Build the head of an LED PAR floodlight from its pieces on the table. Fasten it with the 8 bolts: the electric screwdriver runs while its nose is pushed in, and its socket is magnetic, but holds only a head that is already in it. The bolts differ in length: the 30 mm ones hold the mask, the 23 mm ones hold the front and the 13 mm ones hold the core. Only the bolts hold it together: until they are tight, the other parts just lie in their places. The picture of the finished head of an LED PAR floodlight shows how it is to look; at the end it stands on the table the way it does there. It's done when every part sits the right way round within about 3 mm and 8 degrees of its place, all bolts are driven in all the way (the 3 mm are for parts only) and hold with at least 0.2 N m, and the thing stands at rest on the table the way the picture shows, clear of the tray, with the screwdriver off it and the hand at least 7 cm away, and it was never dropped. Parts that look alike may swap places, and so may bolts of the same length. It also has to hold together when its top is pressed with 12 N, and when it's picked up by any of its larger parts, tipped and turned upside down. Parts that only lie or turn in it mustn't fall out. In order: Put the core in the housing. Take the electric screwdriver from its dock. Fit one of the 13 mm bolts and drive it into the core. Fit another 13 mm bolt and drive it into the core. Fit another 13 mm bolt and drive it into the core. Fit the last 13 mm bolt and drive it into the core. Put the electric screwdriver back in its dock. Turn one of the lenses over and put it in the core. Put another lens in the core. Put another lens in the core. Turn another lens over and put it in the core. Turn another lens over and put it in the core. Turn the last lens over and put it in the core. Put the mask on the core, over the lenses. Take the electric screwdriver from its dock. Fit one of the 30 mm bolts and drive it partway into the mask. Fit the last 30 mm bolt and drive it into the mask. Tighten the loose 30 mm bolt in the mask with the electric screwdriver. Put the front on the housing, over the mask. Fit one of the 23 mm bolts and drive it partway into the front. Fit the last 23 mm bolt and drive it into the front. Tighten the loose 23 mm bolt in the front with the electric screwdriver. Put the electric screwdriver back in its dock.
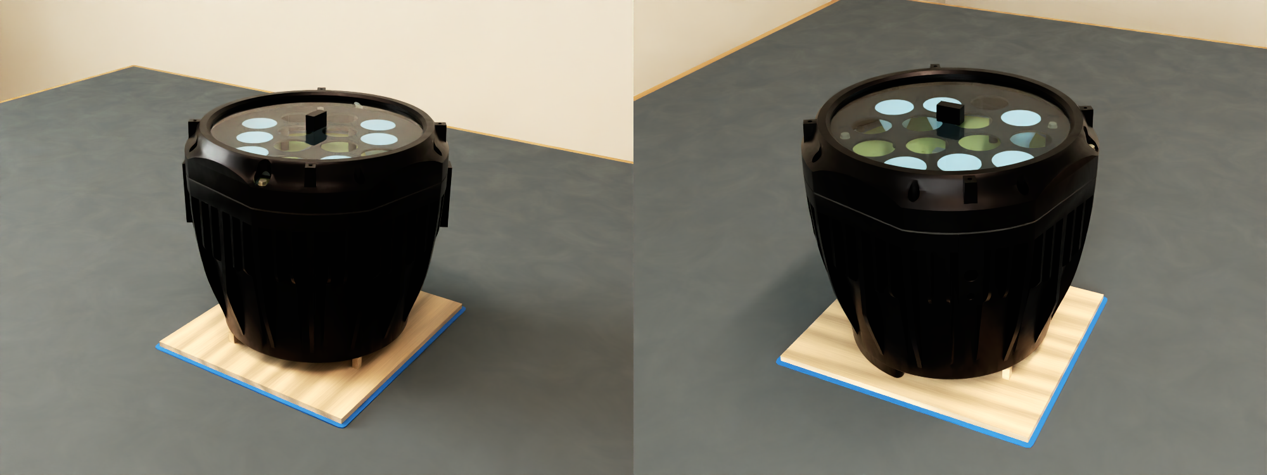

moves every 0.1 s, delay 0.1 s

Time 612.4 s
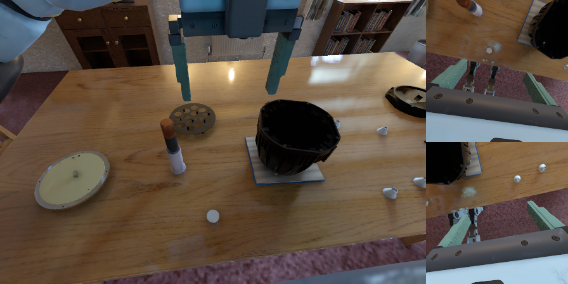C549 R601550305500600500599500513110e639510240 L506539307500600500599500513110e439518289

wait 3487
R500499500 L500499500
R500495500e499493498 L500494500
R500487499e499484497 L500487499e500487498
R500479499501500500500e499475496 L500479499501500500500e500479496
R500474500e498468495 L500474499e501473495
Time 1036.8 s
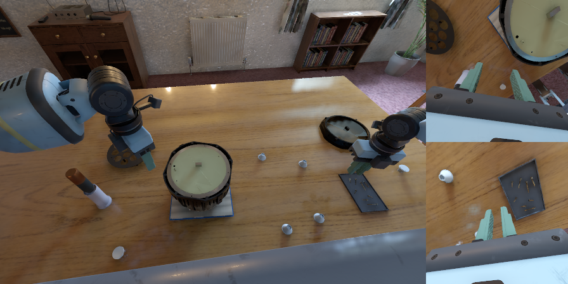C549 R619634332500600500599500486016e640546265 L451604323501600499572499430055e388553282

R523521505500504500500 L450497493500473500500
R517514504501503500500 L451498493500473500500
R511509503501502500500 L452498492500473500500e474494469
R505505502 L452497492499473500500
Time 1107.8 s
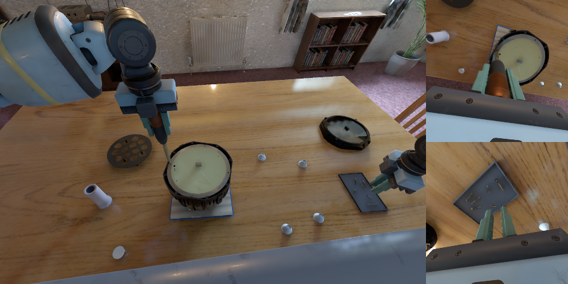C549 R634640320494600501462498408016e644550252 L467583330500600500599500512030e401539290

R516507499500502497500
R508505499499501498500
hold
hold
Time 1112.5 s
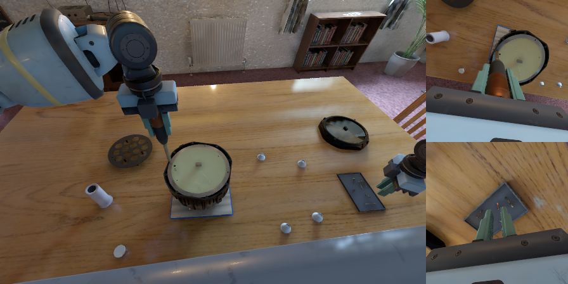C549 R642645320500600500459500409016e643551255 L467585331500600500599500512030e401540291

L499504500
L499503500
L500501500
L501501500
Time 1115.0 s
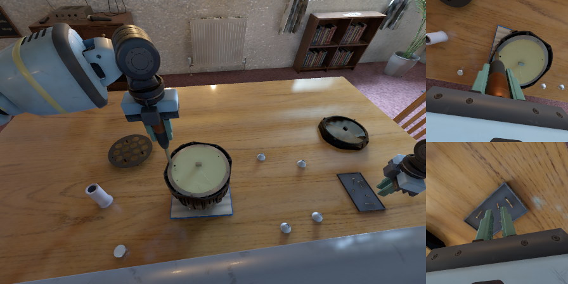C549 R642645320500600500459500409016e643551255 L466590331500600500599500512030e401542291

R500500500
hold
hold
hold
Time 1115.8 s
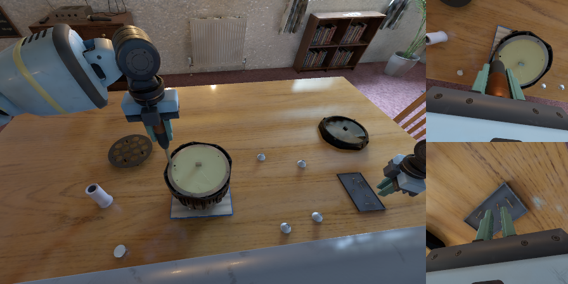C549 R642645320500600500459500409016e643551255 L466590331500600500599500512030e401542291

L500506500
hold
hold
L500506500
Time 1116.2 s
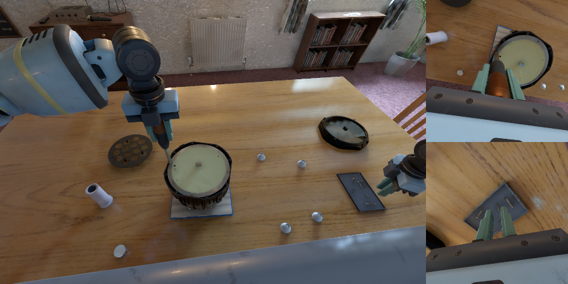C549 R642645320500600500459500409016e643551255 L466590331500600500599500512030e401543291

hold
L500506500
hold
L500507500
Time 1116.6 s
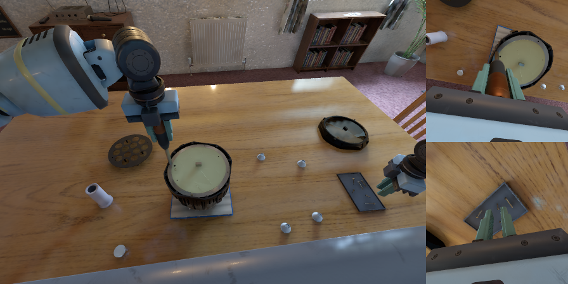C549 R642645320500600500459500409016e643551255 L467590331500600500599500512030e401543291

hold
L500506500
hold
hold
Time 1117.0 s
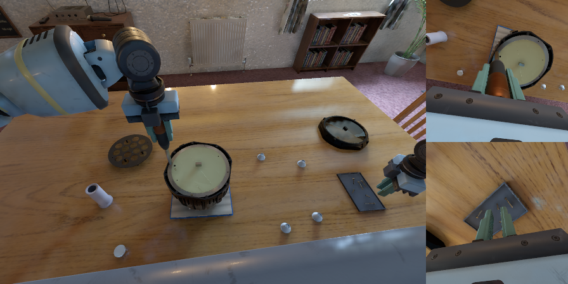C549 R642645320500600500459500409016e643551255 L467591331500600500599500512030e401543291

L500506500
hold
hold
L500506500
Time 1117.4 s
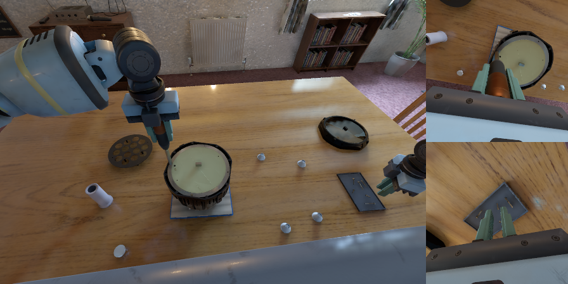C549 R642645320500600500459500409016e643551255 L467591331500600500599500512030e401543291

hold
L500507500
hold
hold
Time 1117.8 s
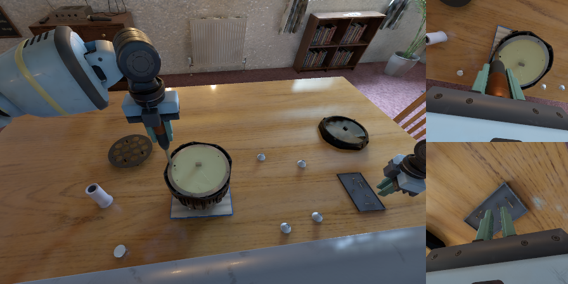C549 R642645320500600500459500409016e643551255 L466591331500600501599500512030e401543291

hold
L500506501
hold
hold
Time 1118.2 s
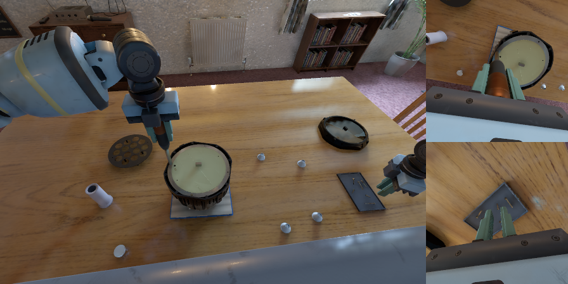C549 R642645320500600500459500409016e643551255 L466591331500600500599500512030e401543291

hold
hold
hold
hold
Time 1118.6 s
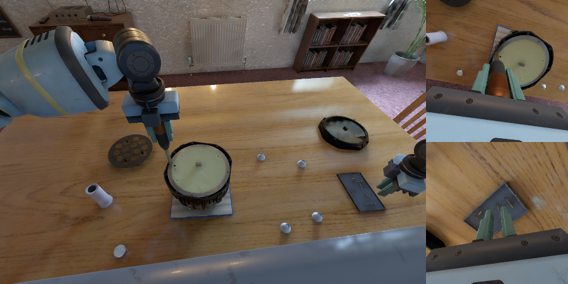C549 R642645320500600500459500409016e643551255 L466591331500600500599500512030e401543291

hold
hold
hold
hold
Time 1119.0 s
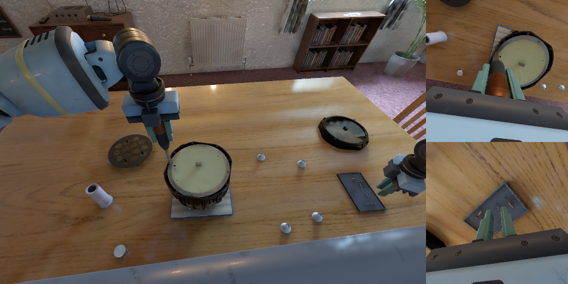C549 R642645320500600500459500409016e643551255 L466591331500600500599500512030e401543291

hold
hold
hold
hold
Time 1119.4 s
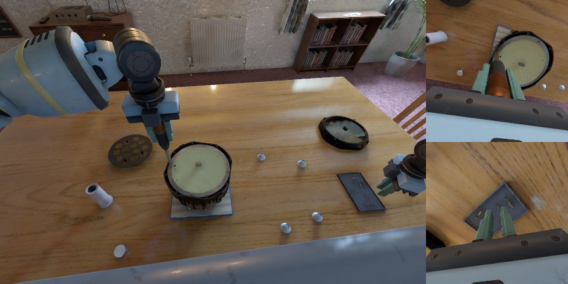C549 R642645320500600500459500409016e643551255 L466591331500600500599500512030e401543291

hold
hold
hold
hold
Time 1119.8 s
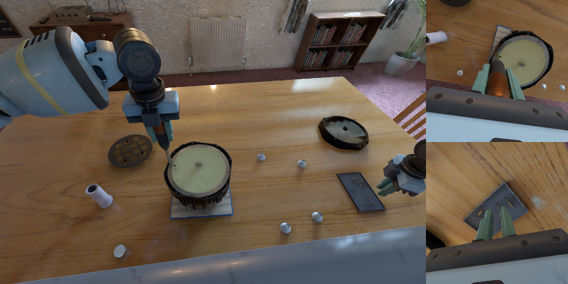C549 R642645320500600500459500409016e643551255 L466591331500600500599500512030e401543291

hold
hold
hold
hold
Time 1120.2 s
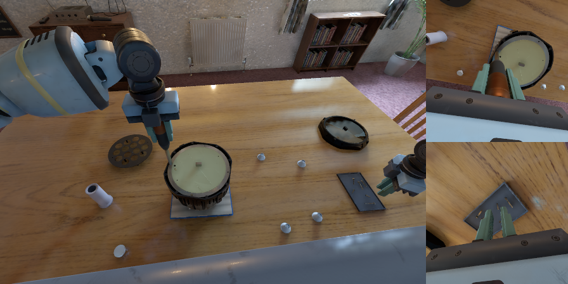C549 R642645320500600500459500409016e643551255 L467591331500600500599500512030e401543291

hold
hold
hold
hold
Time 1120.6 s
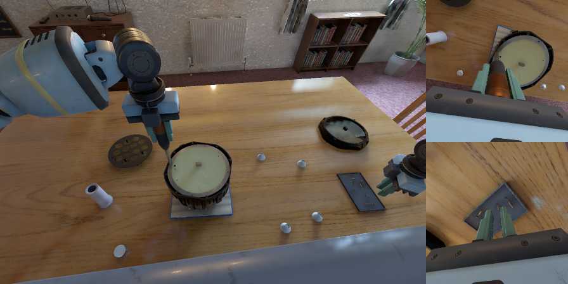C549 R642645320500600500459500409016e643551255 L467591331500600500599500512030e401543291

hold
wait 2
R500501501500500500493
R500503501 L500505500
R500506500500501500500 L500503501
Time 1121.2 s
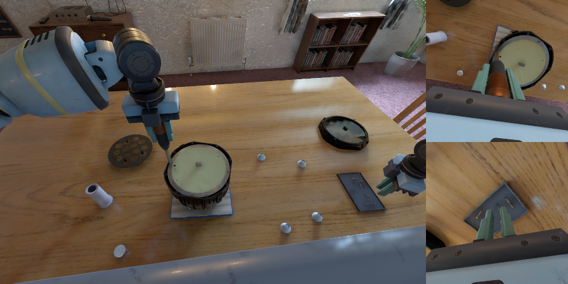C549 R642645321500600500459500409008e643551255 L467591331500600500599500512030e401543291

R501510500 L500499500
R501513500500501500500 L500495500
R499516501500502500500 L500489500
R499517501 L501480500
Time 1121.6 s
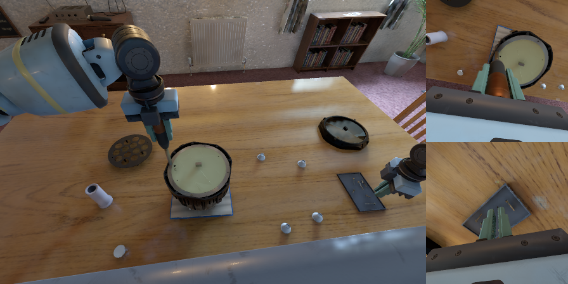C549 R642650320500600500457500410008e643552256 L466590331500600500599500512030e401542291

R500516501501501500500 L501477500
R500514500 L501479500
R500511499500501500500 L501483500
R500508499 L500487500
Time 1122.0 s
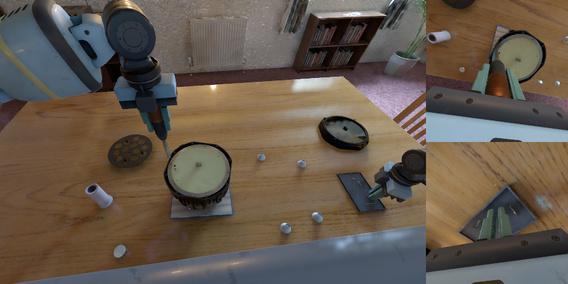C549 R642656321500600500456500410008e641554260 L467580331501600500599499512030e402538291

R500505499 L500493500
R500503500 L500497500
hold
R500503500500500500492
hold
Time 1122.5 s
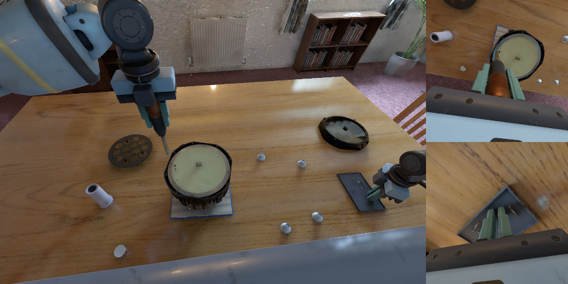C549 R642658321500600500455500411008e641555261 L467578331500600500599499512030e402537291

hold
hold
hold
hold
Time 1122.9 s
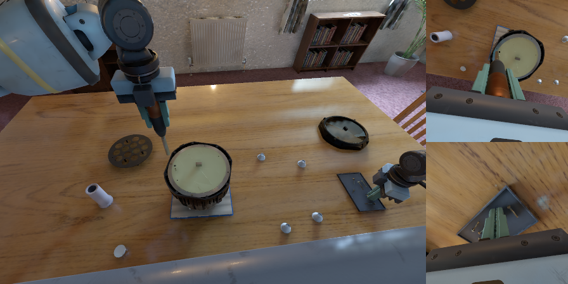C549 R642658321500600500455500411001e641555261 L467578331500600500599499512030e402537291

hold
hold
hold
hold
hold
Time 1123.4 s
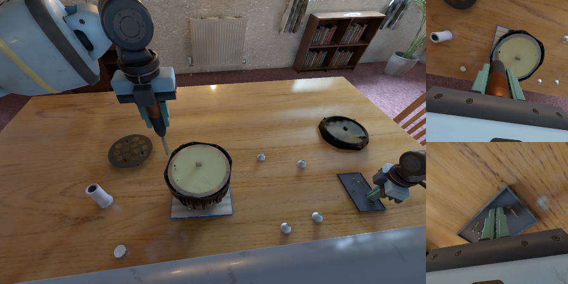C549 R642658321500600500455500411002e641555261 L467578331500600500599499512030e402537291

hold
R500501500 L504499500500500499500
R500498500 L509498498501500497500
R496492500500499501500 L517497496501500493500
R491485500500498502500 L524496494501500489500
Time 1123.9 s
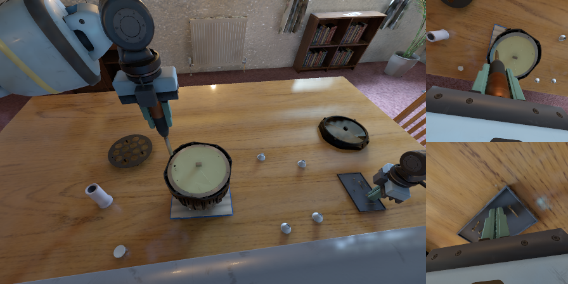C549 R641657320500600500455500411002e641555260 L469577330504600501599496512030e402537291

R482481501500497504500 L532495493502500486500e501505501
R473479502501497506500 L540493491502500482500
R464478502501495507500 L544492489502500480500
R456478502501494509500 L545491489502500479500
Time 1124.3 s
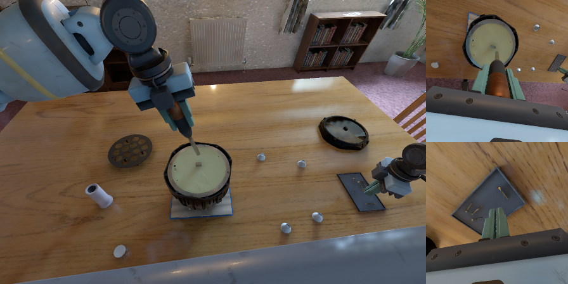C549 R632648321493600501460498409002e643552257 L485575327527596504595473512030e403540292

R451478502502493510500 L541492489502500481500
R450478501502493511500 L534493490502499484500
R450478501501493511500 L526493492502500487500e501509500
R449477502501493511500 L518495495501500491500
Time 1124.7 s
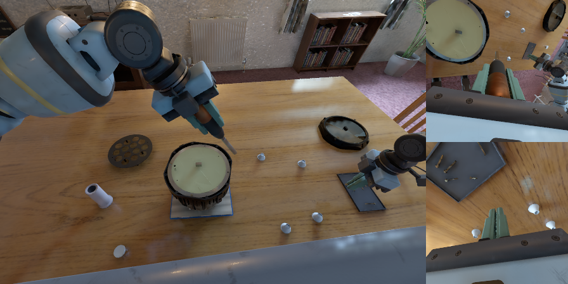C549 R611638322478598503470496405002e643551255 L501572323551586507585448511030e405547293

R449476503502493511500 L510497498501500494500
R451476502502493511500
R451476502502493511500 L500499500
R451477502501492510500e495497515
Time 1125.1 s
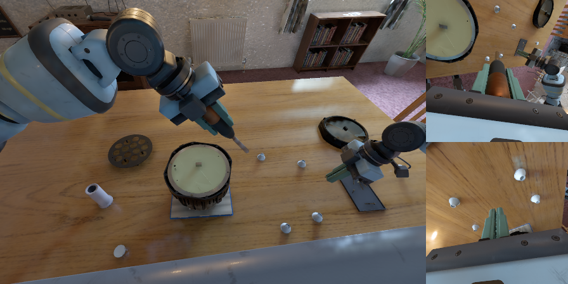C549 R589628323463593502481495402002e643551257 L505571322557582508581442510030e405549293

R451477503501492510500
R452476503502493511500
R451477501502493511500
R450477501502493511500
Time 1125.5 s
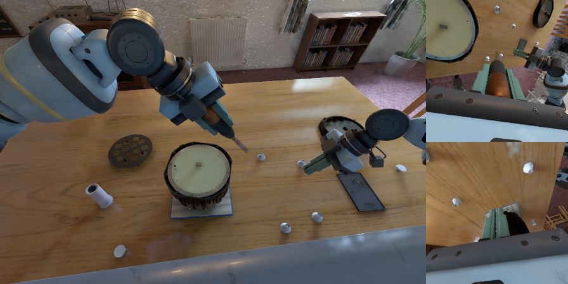C549 R567618324449586499493495400002e640550264 L505571322557582508581442510030e405549293

R450477501502493511500e489499522
R452477501502493510500
R454478501501493510500
R456480500501494509500
